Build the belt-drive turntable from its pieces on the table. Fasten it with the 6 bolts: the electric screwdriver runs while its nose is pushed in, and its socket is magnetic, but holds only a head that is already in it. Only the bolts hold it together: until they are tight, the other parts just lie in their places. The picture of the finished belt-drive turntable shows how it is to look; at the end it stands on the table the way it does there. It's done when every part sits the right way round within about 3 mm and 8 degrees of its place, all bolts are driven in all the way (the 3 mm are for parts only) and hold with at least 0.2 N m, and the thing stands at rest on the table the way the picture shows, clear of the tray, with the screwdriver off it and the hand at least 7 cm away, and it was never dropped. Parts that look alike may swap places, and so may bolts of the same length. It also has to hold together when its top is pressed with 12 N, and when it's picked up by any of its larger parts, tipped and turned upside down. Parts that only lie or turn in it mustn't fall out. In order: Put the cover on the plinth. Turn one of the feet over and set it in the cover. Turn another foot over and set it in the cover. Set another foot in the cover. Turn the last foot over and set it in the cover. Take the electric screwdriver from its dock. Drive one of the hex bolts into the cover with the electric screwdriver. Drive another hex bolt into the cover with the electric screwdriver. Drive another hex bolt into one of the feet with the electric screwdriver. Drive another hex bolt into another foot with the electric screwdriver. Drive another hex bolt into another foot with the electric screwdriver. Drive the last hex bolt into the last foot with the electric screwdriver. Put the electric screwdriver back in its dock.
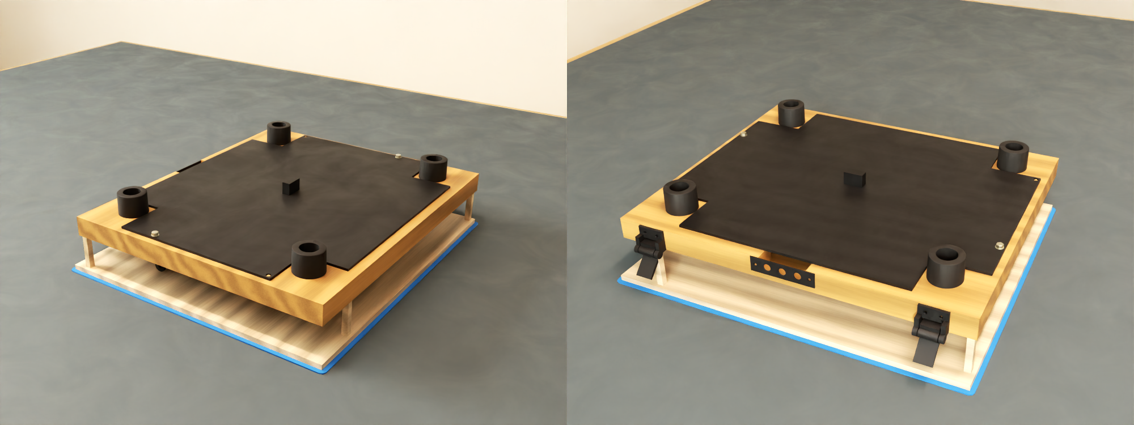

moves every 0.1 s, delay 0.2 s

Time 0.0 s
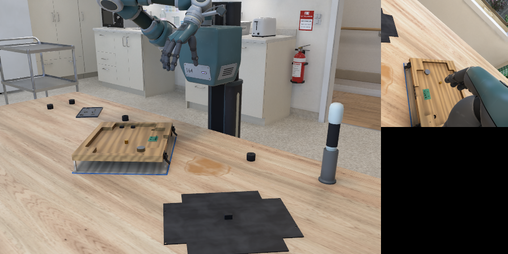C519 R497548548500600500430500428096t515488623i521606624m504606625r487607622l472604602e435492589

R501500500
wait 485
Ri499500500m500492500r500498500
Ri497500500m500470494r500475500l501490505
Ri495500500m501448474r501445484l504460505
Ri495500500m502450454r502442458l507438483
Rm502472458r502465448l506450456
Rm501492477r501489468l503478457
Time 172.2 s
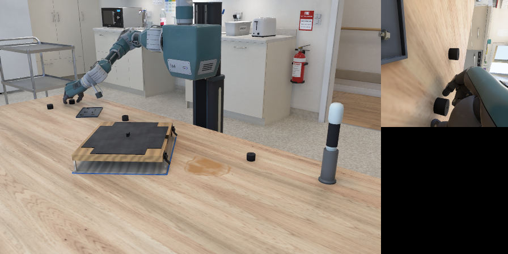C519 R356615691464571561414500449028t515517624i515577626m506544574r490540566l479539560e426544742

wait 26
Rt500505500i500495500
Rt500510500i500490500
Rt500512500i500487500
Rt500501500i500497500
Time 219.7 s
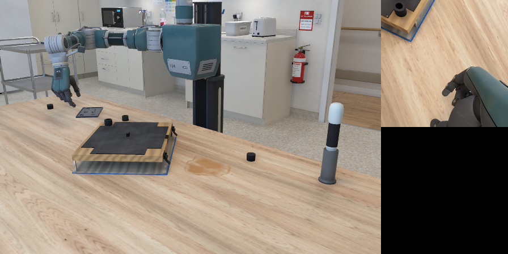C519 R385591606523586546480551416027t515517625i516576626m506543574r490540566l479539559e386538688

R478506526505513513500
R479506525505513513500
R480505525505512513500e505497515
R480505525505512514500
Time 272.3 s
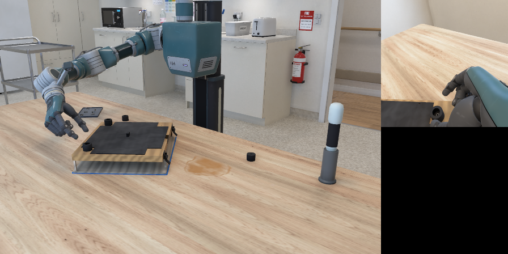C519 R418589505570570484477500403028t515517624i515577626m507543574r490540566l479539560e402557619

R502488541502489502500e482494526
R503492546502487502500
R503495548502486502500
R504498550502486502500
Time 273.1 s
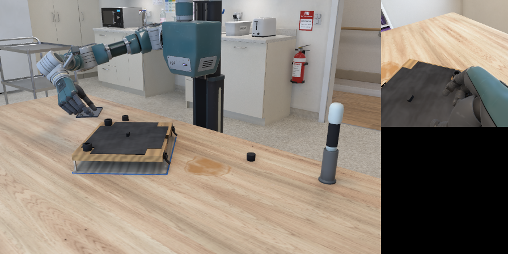C519 R421583545566574510512503401028t515517624i515576626m507543574r490540566l479539560e389555645

R506498549501486500500
R505497549501486499500
R505498550501485499500e496498528
R506499550501485499500
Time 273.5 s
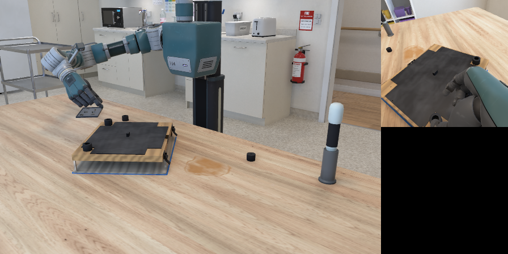C519 R422582563563575522529504404028t515517624i515576626m507543574r490540566l479539560e386556658

R507503549501486499500
R507512547501487498500
R506521543500488498500
R506528538500488498500
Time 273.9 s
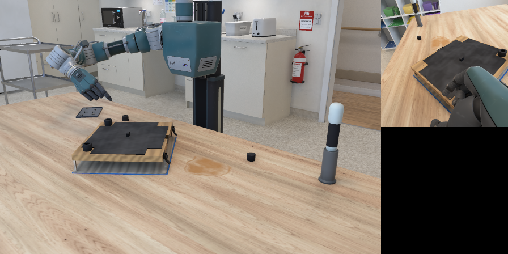C519 R425583587557574536549504413028t515517624i515576626m507543574r490540566l479539560e386556671

R506531536501489498500
R507532536501489498500e504507521
R507530536500490498500
R507527534500491498500
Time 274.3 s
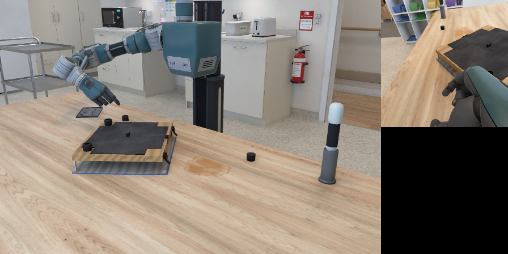C519 R427595602554572544561503421028t515517624i515576626m507543574r490540566l479539560e388560681

R507523528500492498500
R506518519500494499500
R504511511
R502504505500499500500
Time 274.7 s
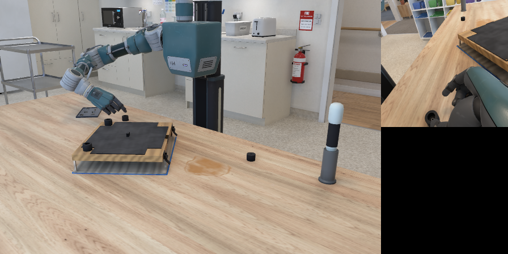C519 R430606615550571550571500429028t515517624i515576626m507543574r490540566l479539560e390563687

hold
hold
hold
hold
hold
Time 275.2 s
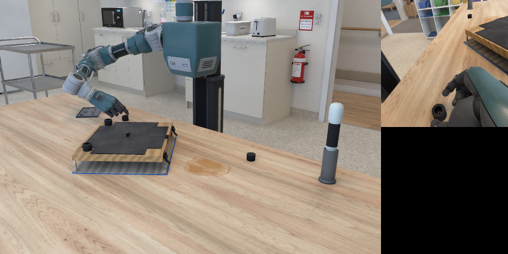C519 R430607617549571551572500430028t515517624i515576626m507543574r490540566l479539560e390563688

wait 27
R502501500
R503506502
R505512504
R505513504
R505511503
R504509502
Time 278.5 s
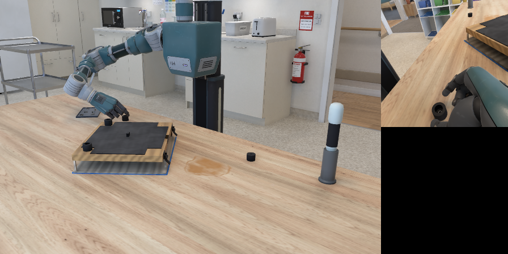C519 R432611618549571551572500430028t515517624i515576626m507543574r490540566l479539560e391564688

R503508502
R502505502
hold
hold
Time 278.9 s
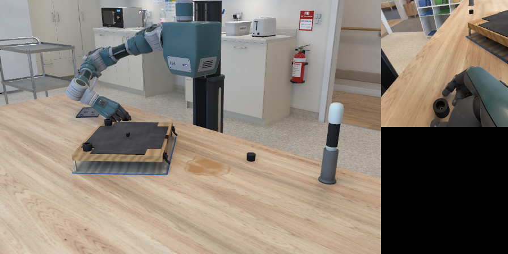C519 R432615619549571551572500430028t515517624i515576626m507543574r490540566l479539560e391566689

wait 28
Rt500503500i500495500
Rt500509500i500490500
Rt500511500i500487500
Rt500511500i500494499
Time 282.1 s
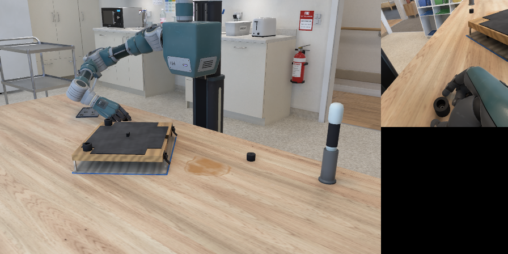C519 R432615619549571551572500430022t515520624i515571626m507543574r490540566l479539560e391566689

Rt500499500i500497499
Rt501502499i501494498r500500499l500500499
Rt501506498i502489498m500500497r500500497l500500497
Rt501509498i501490498
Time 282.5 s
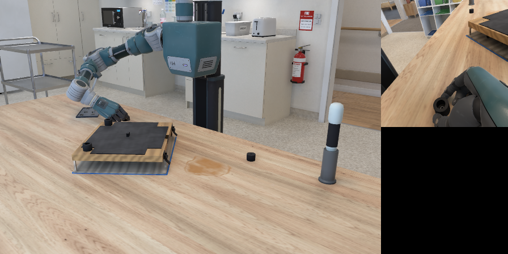C519 R432615619549571551572500430014t515525625i515566625m507543574r490540566l479539560e391566689

Rt501510498m500500497r500500497l501500497
Ri501491498m500500497r500500497l501501497
Rt500510498m500500497r500500497
Rm500500497r500500497l500500498
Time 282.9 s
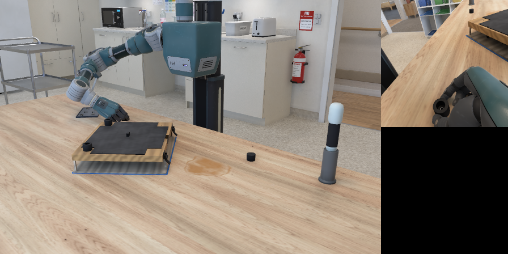C519 R432615619549571551572500430013t515526624i515563625m507543571r490540562l479539556e391566689

Rm500500497r500500497l500500498
Rt501510498m500500497l500500498
Rm500500497r499501498l500501498
Rm500500497
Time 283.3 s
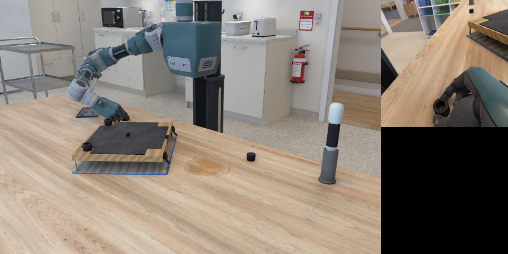C519 R432615619549571551572500430013t515526624i516563626m507544566r491540558l479540553e391566689

Rm500501498l500501499
Rr500502499l500501499
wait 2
Rr500501499
hold
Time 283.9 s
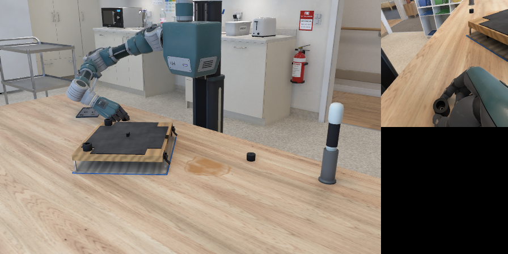C519 R432615619549571551572500430013t515526624i516564626m507545563r490543556l478541551e391566689

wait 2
R501496499
R501489497
R504483491500499500500
R509480483499498499500t502510498
R514477473499497499500e495499474
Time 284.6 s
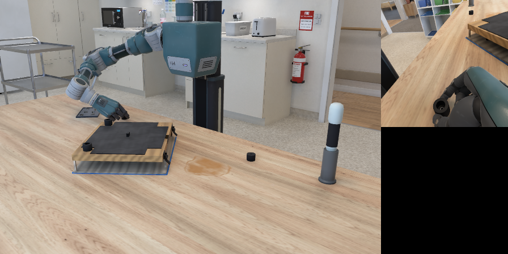C519 R433610616549571551573500431013t515526624i516564626m507545563r490543556l478541551e391565688

R518474467499497499500
R521471464500497499500t501510498
R522469464500496499500
R523468464499496499500
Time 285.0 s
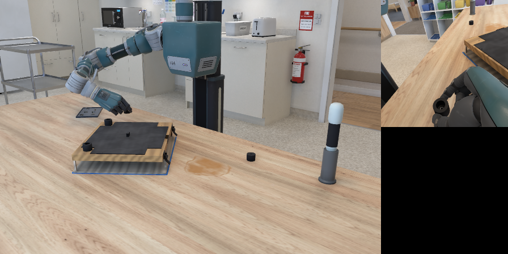C519 R439600604548570553575498434013t516526624i516564626m507545563r490543556l478541551e389565674

R525467464499497499500e501493455
R527471463500496500500
R529478461500496500500
R532487460500495500500
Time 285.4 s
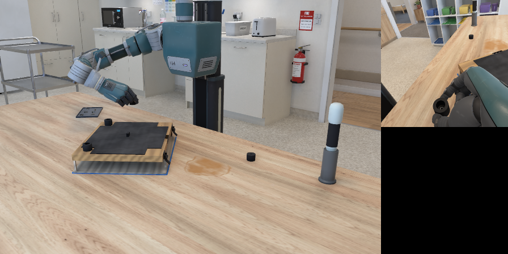C519 R448587588545570555579497439013t516526624i516564626m507545563r490543556l478541551e389563654

R533496460500495500500t500510498e519497448
R533507462500495501500
R533517465500495501500
R532523469500496501500
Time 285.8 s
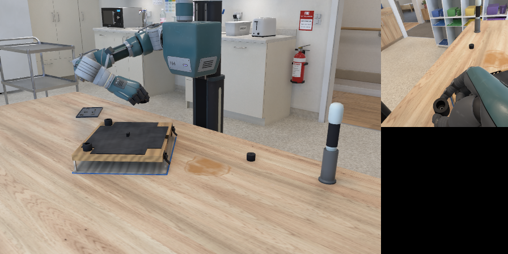C519 R461585571541570559584498445013t515526624i516564626m507545563r490543556l478541551e396562631

R529523473500496502500
R523520478500497502500i501490497
R517515485500498501500
R511510492499499501500e510499489
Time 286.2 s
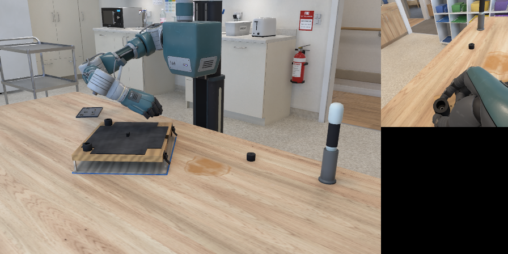C519 R473595558535570562587500451013t515526624i515564626m507545563r490543556l478541551e408565616

R505504497
hold
hold
hold
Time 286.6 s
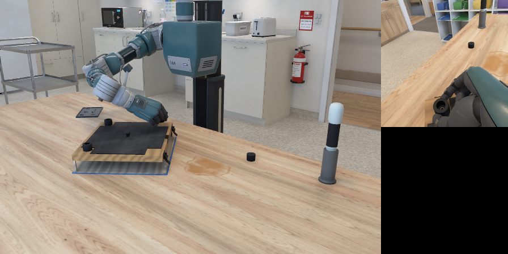C519 R475596556534571562588500452013t515526624i515563626m507545563r490543556l478541551e410565613

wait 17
Ri501491497
hold
hold
hold
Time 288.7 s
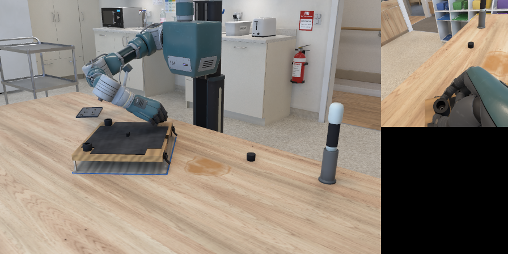C519 R475596556534571562587500452013t515526624i515564625m507545563r490543556l478541551e410565613

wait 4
Rt500510497
hold
hold
hold
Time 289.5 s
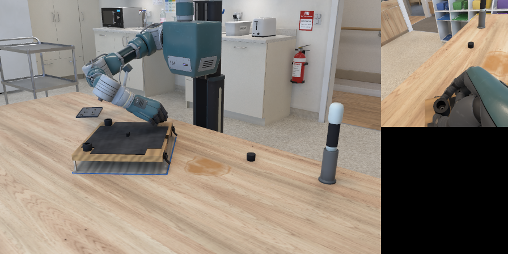C519 R475596556534571562587500452013t515526624i515564625m507545563r490543556l478541551e410565613

hold
hold
hold
hold
Rt501510498
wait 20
Ri501491498
hold
hold
hold
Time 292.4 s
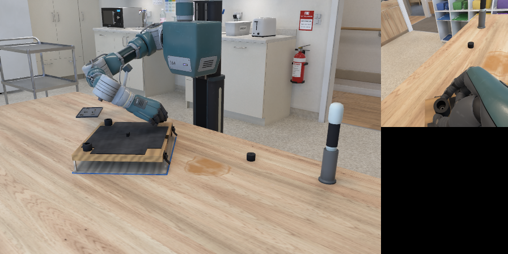C519 R475596556534571562587500452013t515527624i515564625m507545563r490543556l478541551e410565613

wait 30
R502504501
R504509502501500500500
R504510502
R503507501
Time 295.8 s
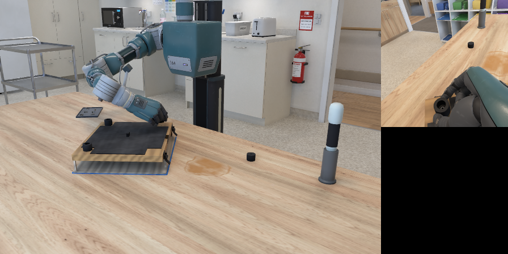C519 R475598557534570562587500452013t515527624i515564626m507545563r490543556l478541551e411566614

R502504500
hold
hold
Rt500509498
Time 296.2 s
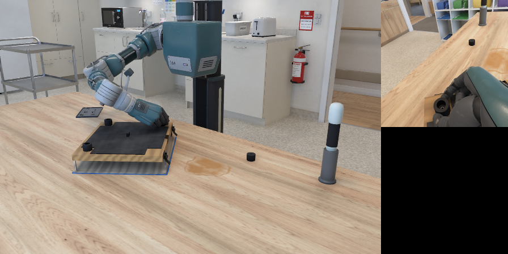C519 R476600557535570562587500451013t516527624i515564626m507545563r490543556l478541551e411567613

hold
hold
hold
Rt499509498
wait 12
Rt498509498
hold
Ri502490497
hold
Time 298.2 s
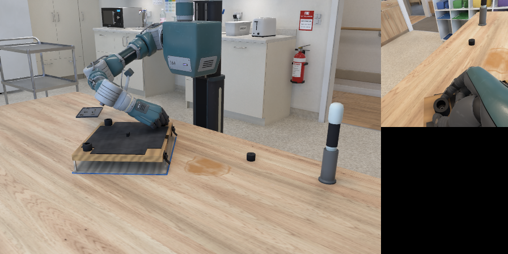C519 R476600557534570562587500452013t515527624i515564626m507545563r490543556l478541551e411567613

hold
hold
hold
hold
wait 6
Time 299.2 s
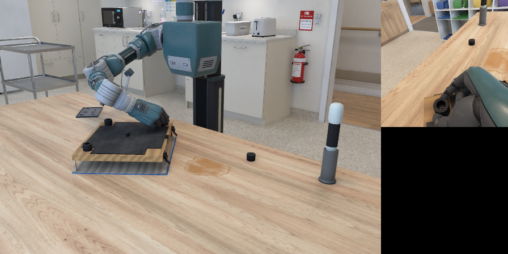C519 R476600557534570562587500452013t515527624i516564625m507545563r490543556l478541551e411567613

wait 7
Rt499507498i501493498
Rt499502500i500498500
Rt500499500i500501500
Rt500498500i500501500
Rt500497500i500501500
Rt499497500i500502500
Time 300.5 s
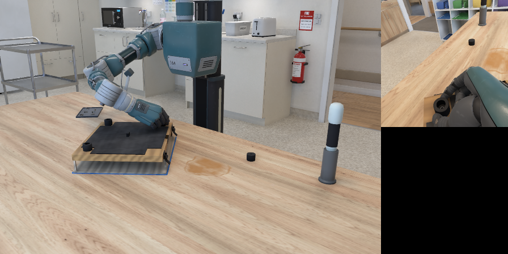C519 R476600557534570562587500452015t516526624i515566626m507545563r490543556l478541551e411567613

Rt499493500i500507499m500500502r500499501l500499501
Rt499490500i500508499m500499506r500497503l501498503
Rt498490500m499498507r500498506l500498505
Rt498492500i500503500m499499507
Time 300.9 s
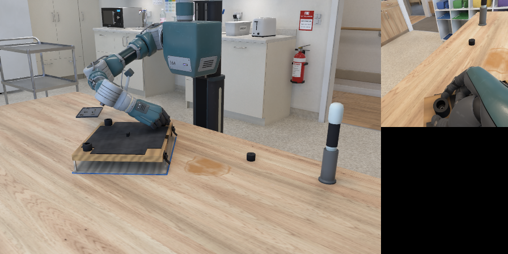C519 R476600557534570562587500452025t516518624i515573625m507544567r490540558l479540553e411567613

R501499500m500500505r500500503l500500502
R500494498m500501503r500500502l501500502
R498487496t498496500i500502500r500500502
R497481494t500501500m500500501r500500502l500500502
